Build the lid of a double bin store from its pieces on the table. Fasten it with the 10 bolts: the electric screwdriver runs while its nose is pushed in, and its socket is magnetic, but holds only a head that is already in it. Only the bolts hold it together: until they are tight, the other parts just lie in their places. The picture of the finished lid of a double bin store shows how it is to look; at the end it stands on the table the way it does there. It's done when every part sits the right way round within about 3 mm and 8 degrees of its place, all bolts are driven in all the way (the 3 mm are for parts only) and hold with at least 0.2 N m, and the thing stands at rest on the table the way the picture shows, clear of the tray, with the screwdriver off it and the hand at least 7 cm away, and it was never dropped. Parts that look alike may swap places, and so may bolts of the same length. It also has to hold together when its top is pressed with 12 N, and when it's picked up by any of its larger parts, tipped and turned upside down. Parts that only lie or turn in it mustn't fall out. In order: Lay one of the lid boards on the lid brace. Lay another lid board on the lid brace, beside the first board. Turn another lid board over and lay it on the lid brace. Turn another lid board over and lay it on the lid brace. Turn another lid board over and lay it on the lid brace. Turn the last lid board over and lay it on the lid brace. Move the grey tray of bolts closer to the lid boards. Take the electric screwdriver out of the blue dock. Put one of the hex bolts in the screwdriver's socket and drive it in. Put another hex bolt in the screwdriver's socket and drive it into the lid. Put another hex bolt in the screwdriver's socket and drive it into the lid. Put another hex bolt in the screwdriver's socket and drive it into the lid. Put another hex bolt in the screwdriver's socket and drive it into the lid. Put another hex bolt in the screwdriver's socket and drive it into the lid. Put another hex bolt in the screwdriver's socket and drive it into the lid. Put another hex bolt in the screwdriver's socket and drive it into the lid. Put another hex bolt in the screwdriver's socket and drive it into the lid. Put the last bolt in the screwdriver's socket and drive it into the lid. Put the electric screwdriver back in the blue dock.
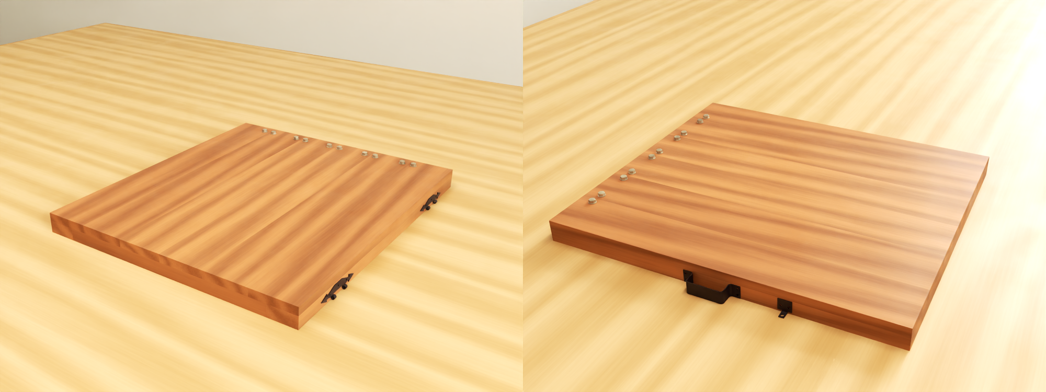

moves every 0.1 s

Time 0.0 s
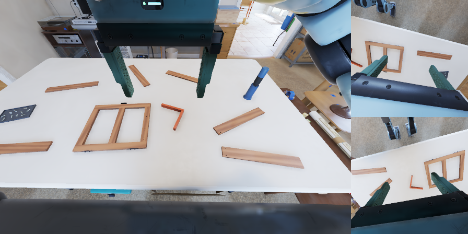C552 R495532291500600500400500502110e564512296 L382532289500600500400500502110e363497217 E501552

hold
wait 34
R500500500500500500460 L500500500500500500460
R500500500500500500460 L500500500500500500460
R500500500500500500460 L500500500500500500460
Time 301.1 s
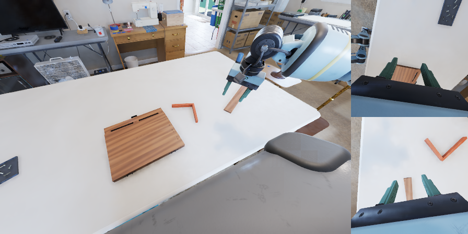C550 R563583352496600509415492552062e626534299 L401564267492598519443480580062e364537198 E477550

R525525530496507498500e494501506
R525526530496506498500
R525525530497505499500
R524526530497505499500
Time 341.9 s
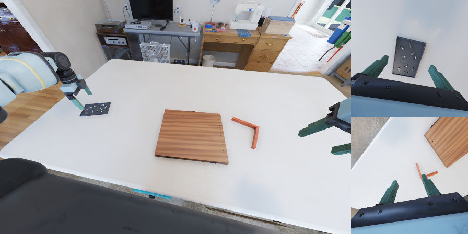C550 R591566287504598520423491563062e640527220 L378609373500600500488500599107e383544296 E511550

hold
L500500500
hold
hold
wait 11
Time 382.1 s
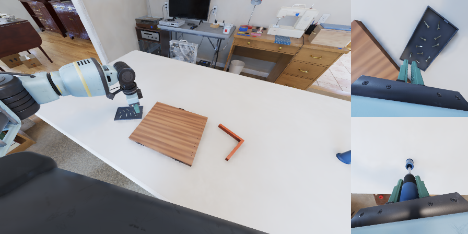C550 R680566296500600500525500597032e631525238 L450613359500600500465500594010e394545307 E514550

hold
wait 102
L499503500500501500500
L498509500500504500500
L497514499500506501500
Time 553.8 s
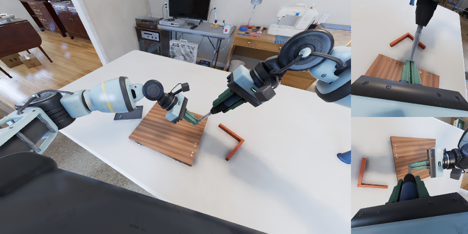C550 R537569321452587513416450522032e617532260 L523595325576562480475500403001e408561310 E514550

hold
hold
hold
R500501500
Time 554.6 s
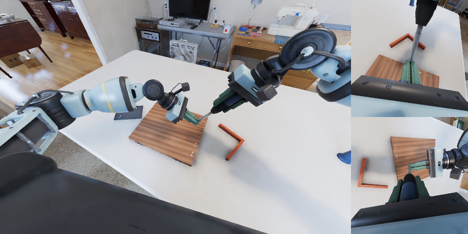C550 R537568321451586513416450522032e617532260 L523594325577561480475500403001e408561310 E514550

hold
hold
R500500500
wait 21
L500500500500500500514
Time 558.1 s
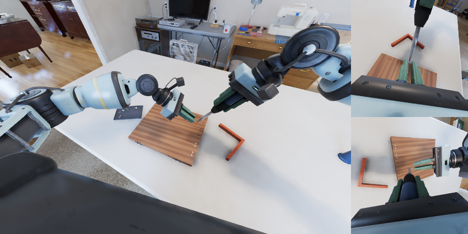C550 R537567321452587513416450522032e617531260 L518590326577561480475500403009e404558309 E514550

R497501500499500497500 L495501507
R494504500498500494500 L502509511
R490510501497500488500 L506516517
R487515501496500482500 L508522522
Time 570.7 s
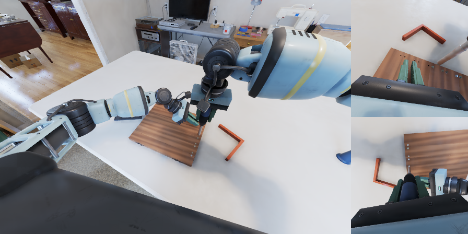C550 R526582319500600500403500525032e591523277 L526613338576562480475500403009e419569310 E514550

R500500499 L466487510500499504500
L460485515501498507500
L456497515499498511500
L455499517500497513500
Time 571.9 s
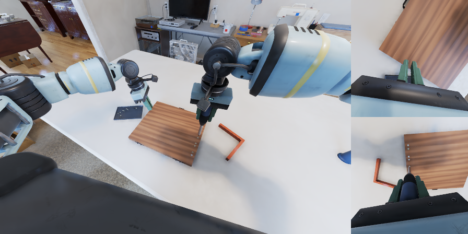C550 R526581319500600500403500525032e591522277 L465609361524597494497494400009e399548309 E514550

L452501519503495516500
L453499518503495514500
L454499516502496513500
L462502513502497510500
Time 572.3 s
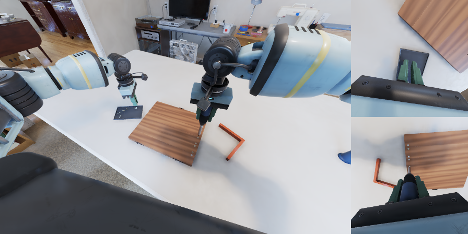C550 R526581319500600500403500525032e591522277 L445609369504600499505499400009e397544308 E514550

L472505510502498506500e497496499
L484508506501499503500
L494509502
hold
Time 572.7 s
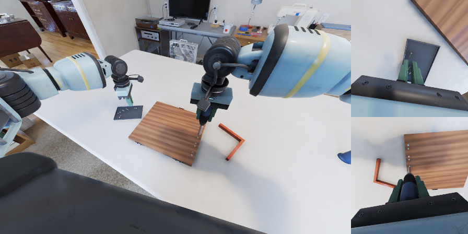C550 R526581319500600500403500525032e591522277 L438612371500600500506500400009e396544308 E514550

hold
hold
hold
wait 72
R501494500 L501504500
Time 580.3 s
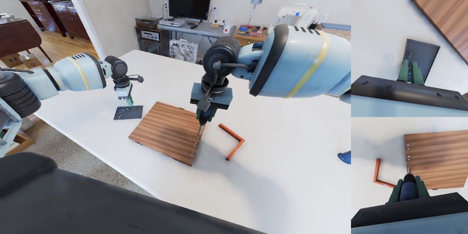C550 R526581319500600500403500525032e591522277 L439612371500600500506500400009e396544308 E514550

R502486500 L503510501
R506481500501500504500 L504513501
R512480501503500512500 L504514501
R516481502505500519500e541506478 L503512500
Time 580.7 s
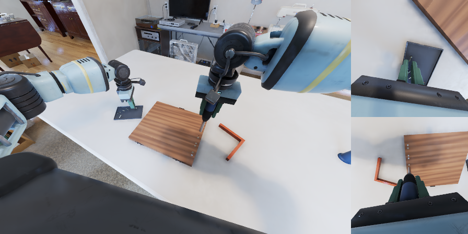C550 R529574320492600503404491525032e597521274 L440618371500600500506500400009e398547308 E514550

R516484502506500522500 L502509500
R514487501505500522500 L500507500
R513488501504500519500
R512489500504500514500 L500501500500500500491
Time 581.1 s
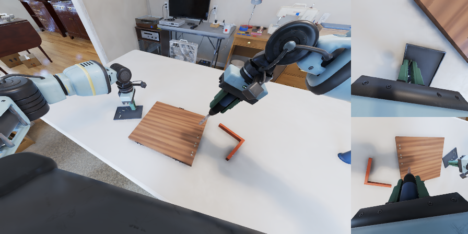C550 R535568320461591510412459523032e613528263 L440620371500600500506500400009e398548309 E514550

R511491500503500510500 L500500500
R507495500501500506500
R503498501
hold
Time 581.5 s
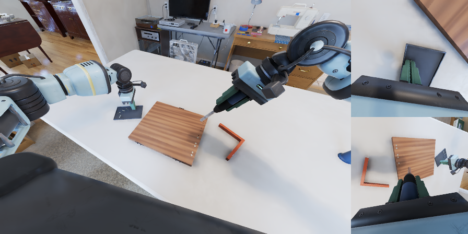C550 R539566320452587513416450522032e618531259 L440620371500600500506500400001e398548309 E514550

hold
hold
hold
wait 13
L500499500
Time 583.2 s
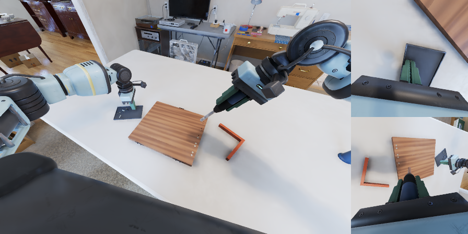C550 R538566320452587513416450522032e618530259 L440620371500600500506500400001e398548309 E514550

L500492499
L503484498
L514481492499501497500
L526483484498502494500
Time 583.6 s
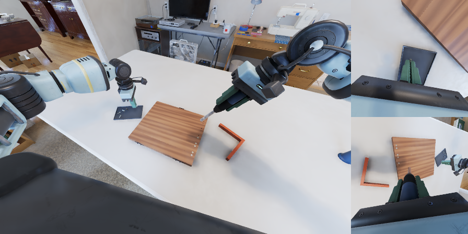C550 R538566320452587513416450522032e618530259 L445614368503600499505499400001e397546308 E514550

L537487479498503491500e498495499
L543491476497504489500
L546493475497505487500
L546493475497505485500
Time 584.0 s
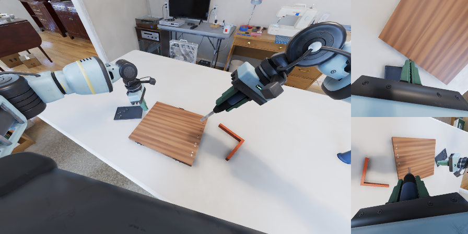C550 R538566321452587513416450522032e618531259 L464610358520598495498495400001e397546308 E514550

L546492475497505483500
L546492474497505482500e499507499
L545491474498506482500
L544490474499506482500
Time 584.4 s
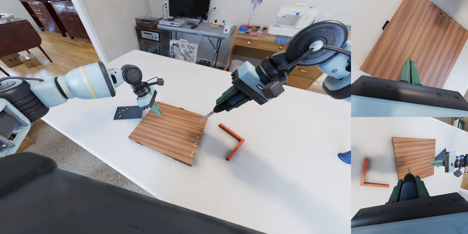C550 R538566320452587513416450522032e618531259 L484606346544589489488493401001e397549308 E514550

L544490474499505482500
L543491475498505482500
L544490476499505483500e508512501
L544490476500504484500
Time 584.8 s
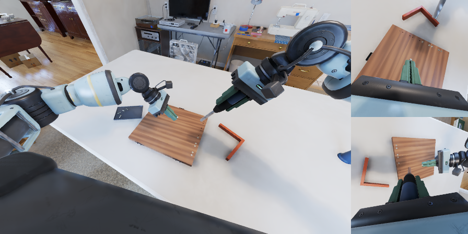C550 R538566321452587513416450522032e618531259 L503602335565574483479496402001e399556308 E514550

L543489476500503486500
L541489478500503488500
L535489481500502490500e515507505
L528490484500501493500
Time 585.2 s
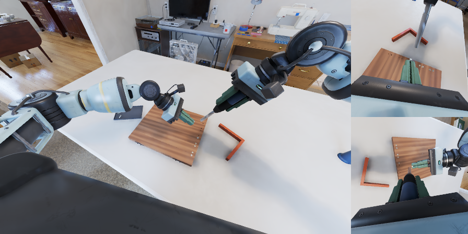C550 R538566320452587513416450522032e618531259 L520597326576563480475500403001e405560309 E514550

L518490490
L510491496500500499500
L504495499
L501498500
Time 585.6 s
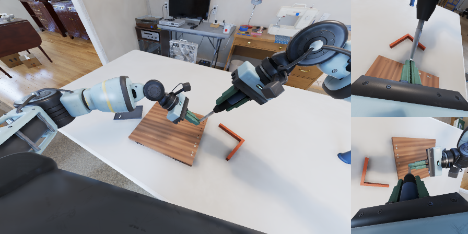C550 R538566320452587513416450522032e618531259 L524594324577561480475500403001e408559311 E514550

hold
hold
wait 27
R500501500
R500502500
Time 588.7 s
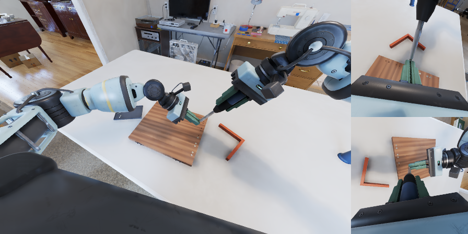C550 R538566320452587513416450522032e618531259 L524594324577561480475500403001e408559311 E514550

R499503499
R498503500
R497501501
R497500501
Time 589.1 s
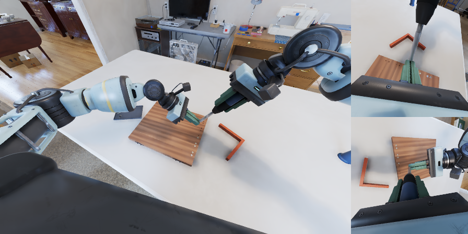C550 R538567321452587513416451522032e618531259 L524594324576562480475500403001e408559311 E514550

R499501501500499501500
R500501501
R501502500
hold
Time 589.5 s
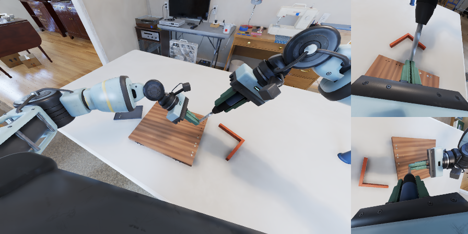C550 R538568321451586512416450521032e618532259 L524594324576562480475500403001e408559311 E514550

R499501498
R498501498
R497502500
R497503501
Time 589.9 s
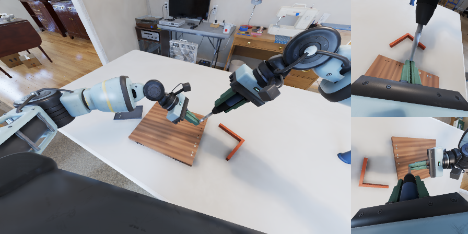C550 R538568321452587513416450522032e618532259 L523594324576562480475500403001e408559311 E514550

R496504502500500500500
R496505501
R497504501
R498503501 L502497499
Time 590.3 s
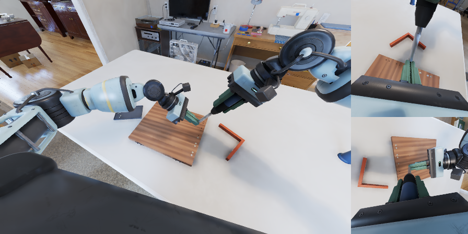C550 R537569321452587512416450522032e617532260 L523594324576562480475500403001e408559311 E514550

R498503500
hold
hold
R499501501
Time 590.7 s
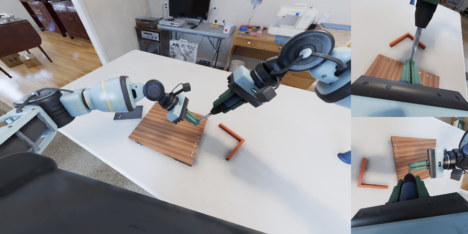C550 R537569321452587513416450521032e617532260 L523595324576562480475500403002e408559311 E514550

R500500500
R501499500
R502498500
hold
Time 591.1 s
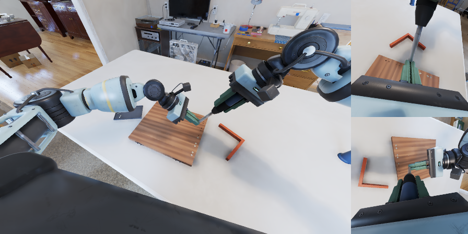C550 R538568321451587512416450522032e618532259 L524594324576562480475500403001e408559311 E514550

R501500500
R500500500
hold
hold
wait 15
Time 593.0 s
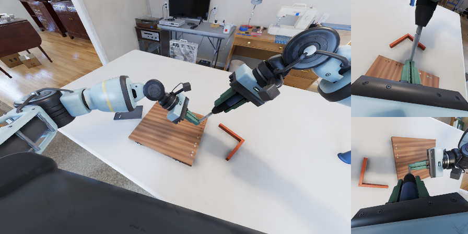C550 R538568321451586512416450522032e618532259 L524594324576562480475500403001e408559311 E514550

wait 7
L500500500500500499514
L500500500500500499508
hold
hold
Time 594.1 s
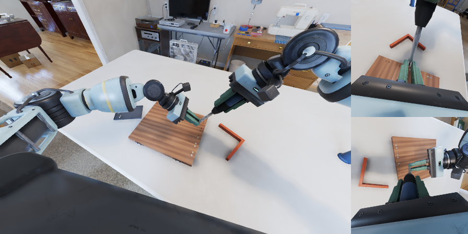C550 R538568321452587513416450522032e618532259 L524594324577561480475500403009e408560311 E514550

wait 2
L498498500
L492493502
L487489504
L486489504
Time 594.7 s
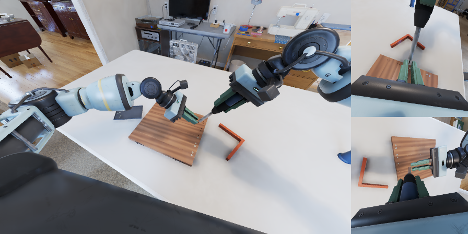C550 R538568321451586513416450522032e618532259 L521591325577561480475500403009e406558310 E514550

R499500500500500499500 L489493505
R497501501499500497500e494493505 L497501508
R494504503498500493500 L504510515
R490510505497500487500 L507518523
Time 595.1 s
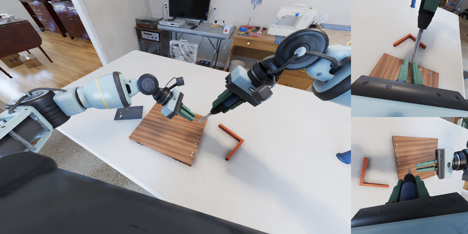C550 R536570322456589512414455522032e615531262 L519592330577561480475500403009e406559310 E514550

R488516505495500481500 L509523528
R488515505495500479500 L515526527500500501500
R489515505495500479500 L520528521
R489515504496500481500 L522525511
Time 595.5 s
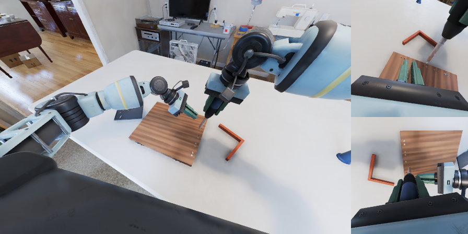C550 R531577324485599504404485525032e599525273 L526604340576561480474499403009e418565311 E514550

R489514503497500485500 L520519503
R493512502498500492500 L515513498
R497510500499500497500e492500503 L510507497
L505503499e502499503
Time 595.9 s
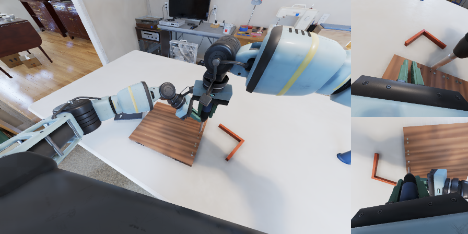C550 R528583325500600500403500525032e589523278 L532609340576561480475500403009e424568311 E514550

R500500500
hold
hold
R500499500
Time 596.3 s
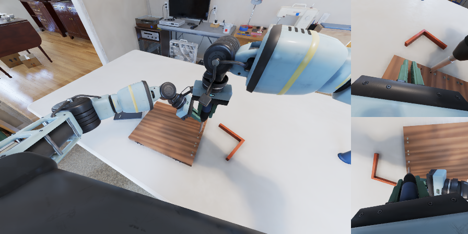C550 R528583325500600500403500525032e589523278 L533609340576562480475500403009e424567312 E514550

hold
hold
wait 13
R499502497
R498505494
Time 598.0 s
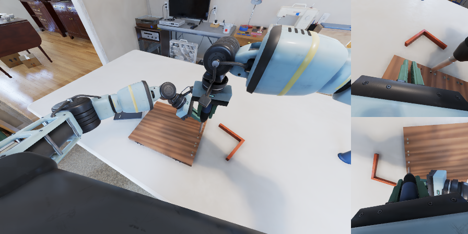C550 R528583324500600500403500525032e589523278 L533609340576562480475500403009e424567312 E514550

R498506495
R498505497
R499503499
R500502499
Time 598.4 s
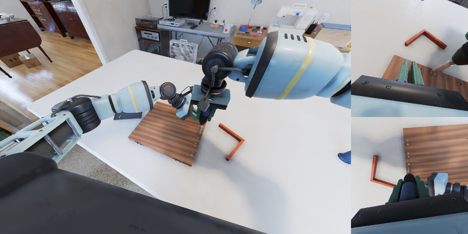C550 R527585323500600500403500525032e590524278 L533609340576562480475500403009e424567312 E514550

hold
R499500499
R500501499
R502501499
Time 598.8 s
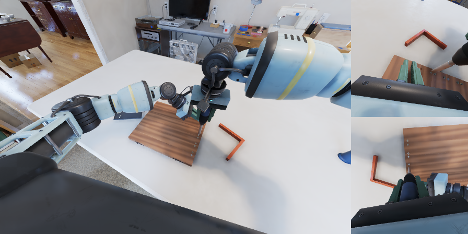C550 R527585323500600501403500525032e590524278 L533609340576562480475500403009e424567312 E514550

R501501500
R499501502
R498499500
R499498498
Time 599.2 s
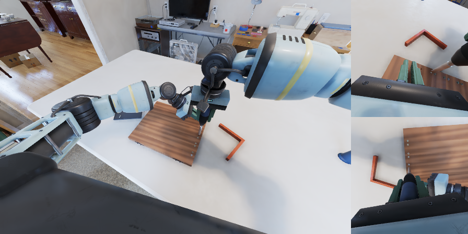C550 R527586323500600500403500525032e589524278 L533609340576562480475500403009e424567312 E514550

R501498499
R502499501
R500500501
R498500500
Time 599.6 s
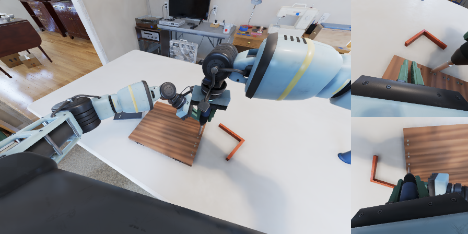C550 R527586323500600500403500525032e590525278 L533609340576562480475500403009e424567312 E514550

hold
R501500499
hold
R500501500
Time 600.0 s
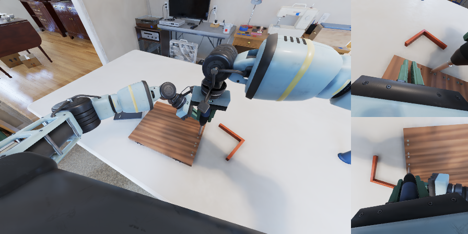C550 R527586323500600500403500525032e590525278 L533609340576562480475500403009e424567312 E514550

hold
hold
hold
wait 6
R500501500 L500505500
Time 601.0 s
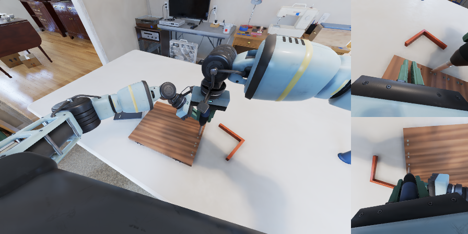C550 R527587323500600500403500525032e590525278 L533609340576562480475500403009e424567312 E514550

R500504500 L500511500
R500506500 L500513500
R500505500 L500510500
R500506500 L500507500
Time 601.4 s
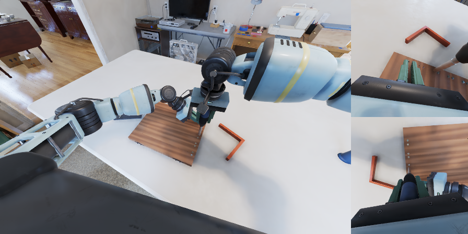C550 R527588323500600500403500525032e590526278 L532613340576562480475500403009e425570311 E514550

R501507500 L500505501
R501507500 L500503501
R500506500 L500503500
hold
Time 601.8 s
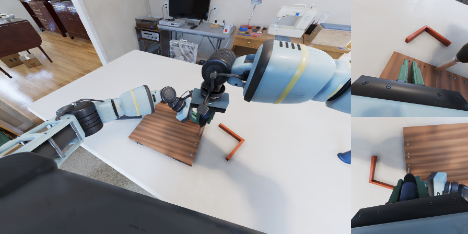C550 R527589323500600500403500525032e590526278 L533614341577561480475500403009e426570311 E514550

hold
hold
R500506500
hold
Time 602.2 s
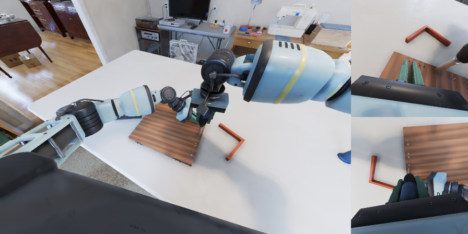C550 R527589323500600500403500525032e590526278 L533614341577561480475500403009e426570311 E514550

R500506500
hold
R500506500
hold
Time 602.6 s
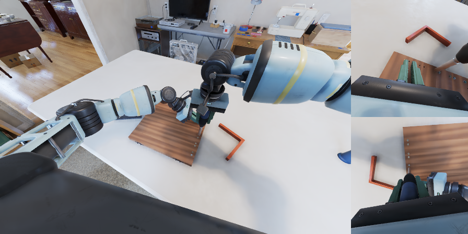C550 R527589323500600500403500525032e590526278 L533614341577561480475500403009e426570311 E514550

hold
hold
R500506500
hold
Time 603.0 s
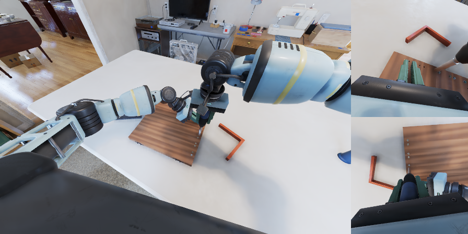C550 R527589323500600500403500525032e590526278 L533614341577561480475500403009e426570311 E514550

R500506500
hold
R500506500
hold
